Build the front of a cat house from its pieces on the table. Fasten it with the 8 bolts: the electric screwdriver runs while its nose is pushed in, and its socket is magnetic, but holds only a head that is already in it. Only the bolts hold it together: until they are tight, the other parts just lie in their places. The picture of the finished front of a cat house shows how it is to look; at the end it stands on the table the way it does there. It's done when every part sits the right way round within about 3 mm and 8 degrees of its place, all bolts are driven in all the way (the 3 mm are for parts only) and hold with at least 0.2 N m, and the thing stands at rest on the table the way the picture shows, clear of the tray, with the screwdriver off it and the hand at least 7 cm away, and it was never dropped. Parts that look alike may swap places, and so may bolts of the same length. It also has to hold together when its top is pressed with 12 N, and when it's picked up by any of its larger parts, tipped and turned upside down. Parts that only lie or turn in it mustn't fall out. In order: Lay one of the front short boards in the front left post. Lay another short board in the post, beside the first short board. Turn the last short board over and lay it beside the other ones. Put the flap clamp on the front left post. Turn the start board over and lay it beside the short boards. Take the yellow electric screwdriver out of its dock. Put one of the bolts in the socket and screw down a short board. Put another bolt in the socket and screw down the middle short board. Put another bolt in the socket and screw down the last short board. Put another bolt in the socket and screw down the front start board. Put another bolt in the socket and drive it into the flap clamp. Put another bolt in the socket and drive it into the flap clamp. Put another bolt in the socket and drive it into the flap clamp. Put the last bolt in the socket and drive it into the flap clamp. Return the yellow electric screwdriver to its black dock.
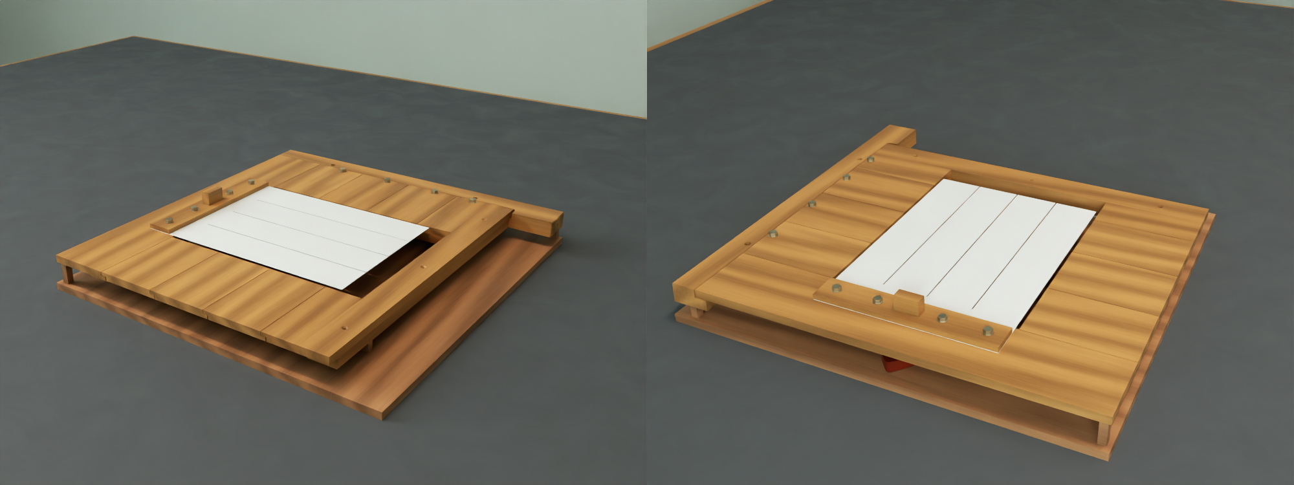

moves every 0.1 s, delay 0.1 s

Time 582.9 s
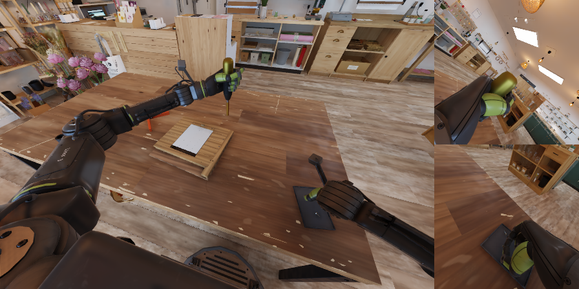C547 R581626305479594527596515524000t518540606i519553607m507545563r490543556l478541551e623586236 L525550372589491454457524413000t536435602i520465572m505466572r491471568l479472567e417565321 E517547

R483485504509489512500 L518475457502513500500m500489483
R483485504509488512500 L515477456502513501500
R483486504509488513500e508486483 L512477455502512501500e502482502
R484487504509489513500 L511477453502512501500
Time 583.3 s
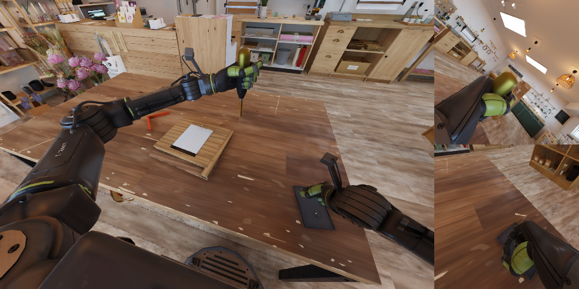C547 R573619307458584533587526542000t518540606i519553607m507545563r490543556l478541551e627582229 L533539353578492438441525423000t536435602i520465572m505466572r491471568l479472567e419559323 E517547

R484487504509489512500 L509478452501513502500e502476501
R484487504509489512500e504492485 L506479452500513502500e501472501
R484488505509489512500 L503480451499513503500m501489483e500470499
R483491504508488512500 L501484451498512504500e499471497
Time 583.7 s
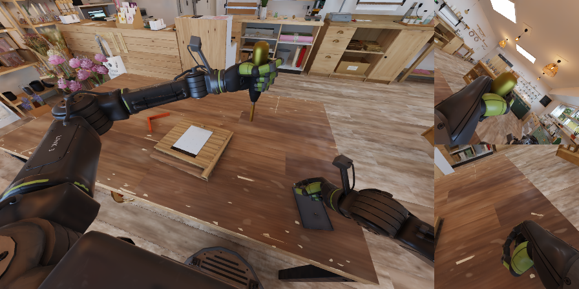C547 R565614310438570535572534560000t518540606i519553607m507545563r490543556l478541551e629578222 L536531332565493424428525435000t536435602i520465572m505466572r491471568l479472567e419551323 E517547

R483487505509489512500 L498479454499511504500e498469496
R483489505509489513500 L496485460498510504500e497472494
R482490505509489513500 L495488470498507503500
R483491505509489512500 L497492480499504503500e499484496
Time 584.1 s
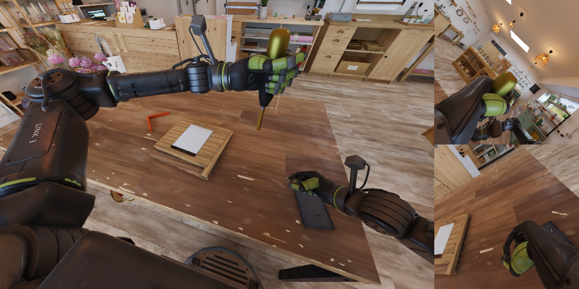C547 R557608312421553531554537575000t518540606i519552607m507545563r490543556l478541551e630576219 L536524313552493415417518447000t536435602i520465572m506466572r491471568l479472567e418538322 E517547

R483490506509489512500 L498494489500502502500e500487498
R482491506509488512500
R482491505509488512500
R482491505508489512500 Lm500489483
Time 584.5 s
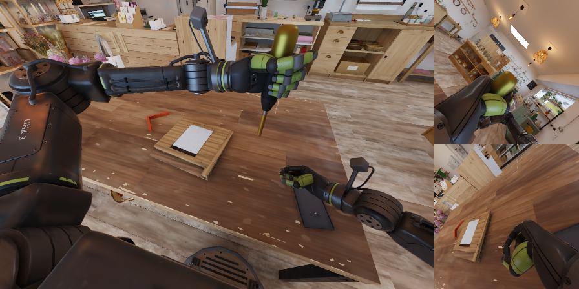C547 R549604315408534521533535588000t518540606i519552607m507545563r490543556l478541551e629578220 L535522307549492413415515450000t536435602i520465572m506466572r491471568l479472567e417535321 E517547

R482491505508490512500e496513512 Li503492483
R482492506509490512500e490526510
R482492506509489512500
R481491506509489511500 Lt497497498
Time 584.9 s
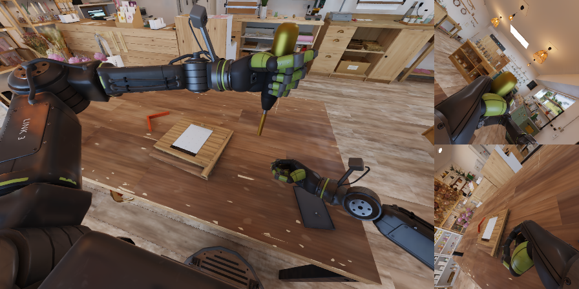C547 R541599317402515510513528595000t518540606i519552607m507545563r490543556l478541551e627583225 L535522307549492413415515450000t537435602i520465572m506466572r491471568l479472567e417534321 E517547

R481492506509489512500 L499499499t498499499
R481493506509489513500 Lt498499500
R481494506509489512500 Lt498499500
R480494506509489511500
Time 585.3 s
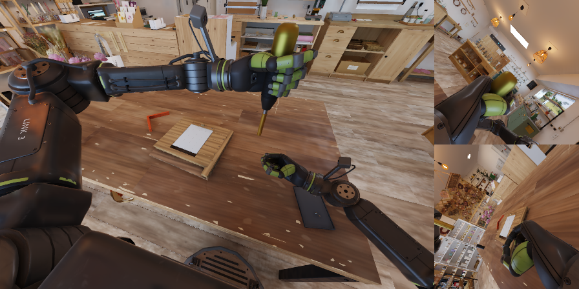C547 R534596319400496494493516598000t518540606i519552607m507545563r490543556l478541551e616601229 L535522307549492413415515450000t537436602i520465572m506466572r491471568l479472567e417534321 E517547

R482493505508490511500 Lm499489483
R486492503507492509500 Li502492483
R491492501505495506500
R495493500
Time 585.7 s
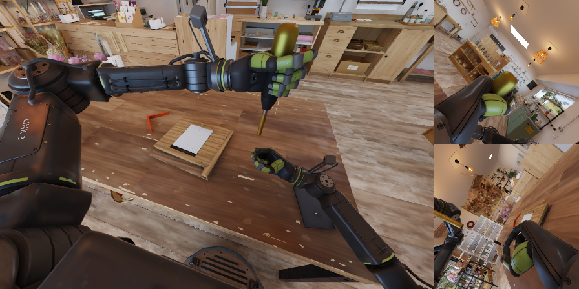C547 R527593321404483478477502597000t518540606i519552607m507545563r490543556l478541551e603612236 L535522307549492413415515450000t537437603i520465572m505466572r491471568l479472567e417534320 E517547

R498495500
R499497500500499500500
hold
Lm500489483
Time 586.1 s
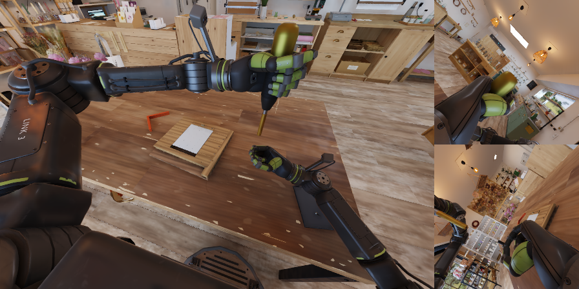C547 R525591321405481476475499597000t518540606i519552607m507545563r490543556l478541551e601613238 L535522307549492413415515450000t537437603i520465572m505466572r491471568l479472567e417534321 E517547

hold
hold
Li501492483
hold
Lm501489483
hold
Lt497497499
Lt497497498
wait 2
L500498499502500500500t499498499
hold
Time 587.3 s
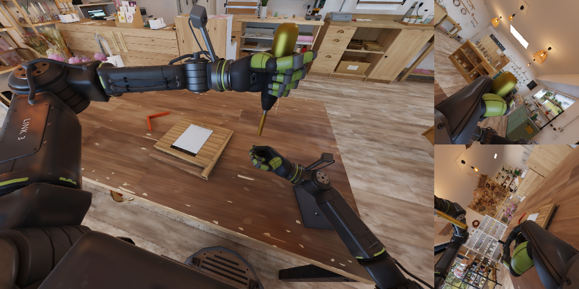C547 R525591321405481475475500597000t518540606i519552607m507545563r490543556l478541551e601613238 L535522307549492413415515450000t536436602i519465572m506466572r491471568l479472567e417534321 E517547

Li502492483
L499499498m500489483
Lt498498499
hold
hold
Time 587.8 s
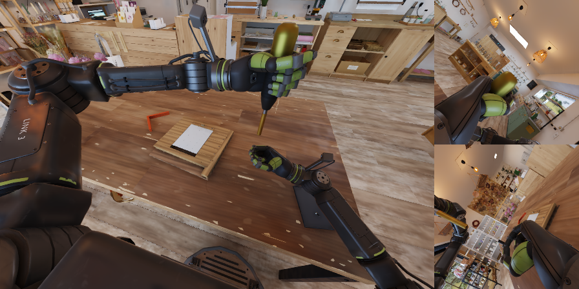C547 R525591321405481475475500597000t518540606i519552607m507545563r490543556l478541551e601613238 L535522307549493413415516450000t536436602i520465572m506466572r491471568l479472567e417534320 E517547

R500499499500499500500 L499500499500502500500
R500499499500496500500 L498503499500505500500
R500499499500493500500 L497508498501508501500
R499499500500489500500 L495512499501512501500
R499499500500486500500 L494516498501515500500
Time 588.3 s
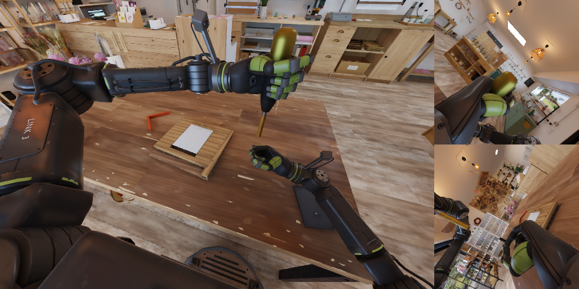C547 R525591321407481470470500595000t518540606i519552607m507545563r490543556l478541551e601612241 L534524307543493410412516456000t536436602i520465572m506466572r491471568l479472567e419535321 E517547

R499499500501484500500 L493519498501517500500
R500499500501483500500 L493519498501518500500
R499499500500483500500 L493518498501518500500
R499499500500484499500 L494517497501516500500m499489483
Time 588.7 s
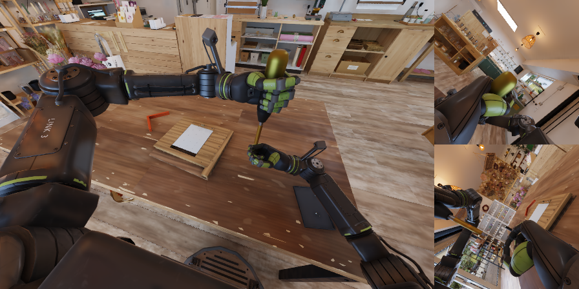C547 R526591320416481450449499586000t518540606i519552607m507545563r490543556l478541551e598610251 L530532306521492402404516478000t536436602i520465572m506466572r491471568l479472567e426538324 E517547

R498499499500486499500 L494516497501513500500
R499498499500490500500 L496514498501508500500
R499498499501494500500 L498511498501505500500l500489480
L499507498
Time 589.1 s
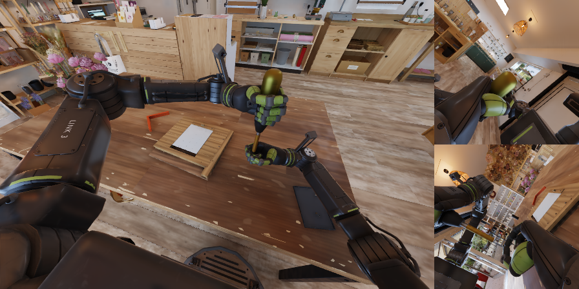C547 R526591320427480434433500574000t518540606i519552607m507545563r490543556l478541551e594606260 L527540306502492400401516496000t536436602i520465572m505466572r491471568l479472567e433542327 E517547

R500499499500499500500 L500503498
R500499499 Lm500489483
hold
hold
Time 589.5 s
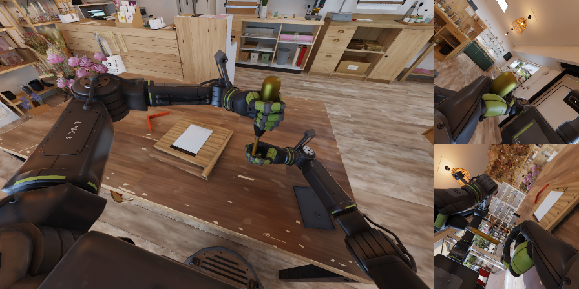C547 R526591320429481432431500572000t518540606i519552607m507545563r490543556l478541551e593606261 L527542305500492400401516499000t536436602i520465572m505466572r491471568l479472567e434543327 E517547

hold
Re480515498 Li503492483e499510501
hold
Lm501489483
Ll499489480
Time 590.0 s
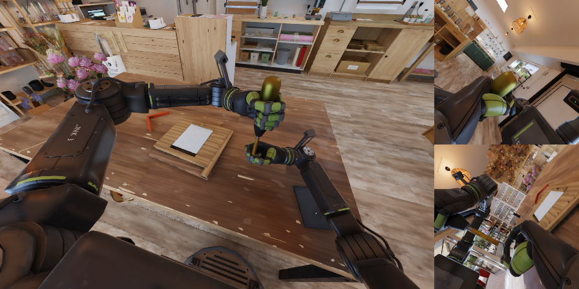C547 R526591320429480432431500572000t518540606i519552607m507545563r490543556l478541551e588610261 L527542305500492400401516499000t536437602i520465572m505466572r491471568l479472567e433546327 E517547

hold
L500499499i502492483
hold
hold
hold
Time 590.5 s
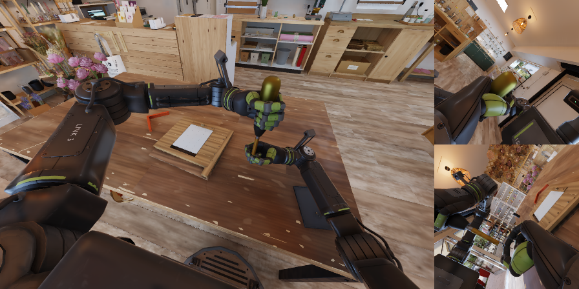C547 R526591320429481432431500572000t518540606i519552607m507545563r490543556l478541551e588610261 L527542305500492400401516499000t536437602i520465572m506466572r491471568l479472567e433546327 E517547

hold
Lm500489483
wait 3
Rt500504498
R500496499 Li501492483
R501494499 Lm499489483
R501493499
R500494499
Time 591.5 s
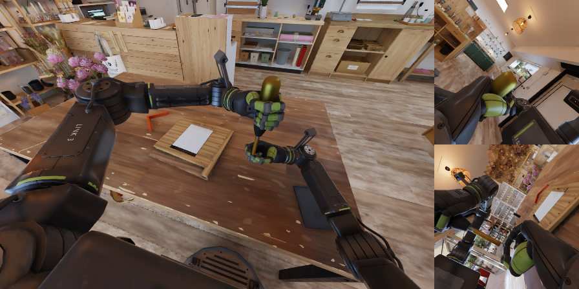C547 R526590320429481432431500572000t518540606i519552607m507545563r490543556l478541551e588609261 L527542305500492400401516499000t536437602i519465572m505466572r491471568l479472567e433546327 E517547

R500495499
hold
R500497498
hold
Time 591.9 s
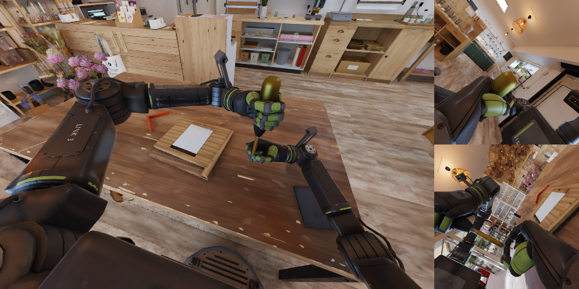C547 R526588320429481432431500572000t518540606i519552607m507545563r490543556l478541551e589609261 L527542305500492400401516499000t536437602i519465572m505466572r491471568l479472567e433546327 E517547

R500498499 Lm500489483
R500498499500498500500 Li502492483
R499498499500494500500 Lr498485487
R499498500500490500500
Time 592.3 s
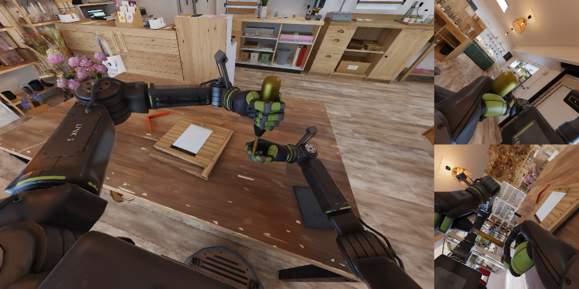C547 R526588320431481431429500571000t518540606i519552607m507545563r490543556l478541551e589609261 L527542305500492400401516499000t536437602i519465572m505466572r491471568l479472567e433546327 E517547

R499498500500488500500
Lm501489483
R499498498501502500500
R500498497501510500500
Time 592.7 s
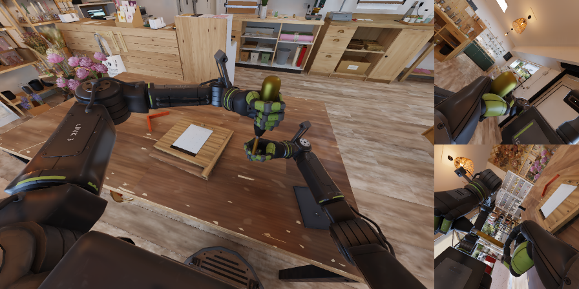C547 R526588320439480423422500562000t517540606i519552607m507545563r490543556l478541551e586605267 L527542305500492400401516499000t536437602i520465572m506466572r491471568l479472567e433546327 E517547

R501498497500515500500
R502498498500517500500
R501498498500517500500
R500498498500512500500
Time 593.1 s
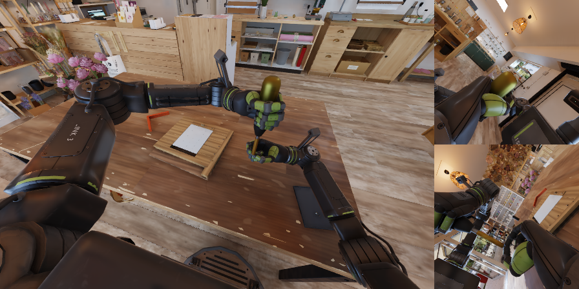C547 R526587320424481438437500578000t517540606i519552608m507545563r490543556l478541551e589610259 L527542305500492400401516499000t536437602i520465572m506466572r491471568l479472567e433546327 E517547

R500499499500500500500
R499499500500490500500 Lm500489483r498485486
R498498500500486500500
R499498500500488500500
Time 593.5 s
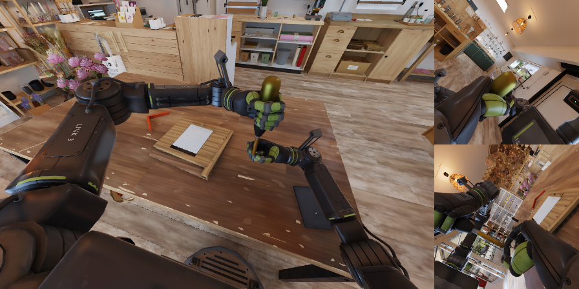C547 R526587320426481436435500576000t518540606i519552607m507545563r490543556l478541551e590611257 L527542306500492400401516499000t536437602i520465572m506466572r491471568l479472567e433546327 E517547

R499498499501493500500
hold
hold
hold
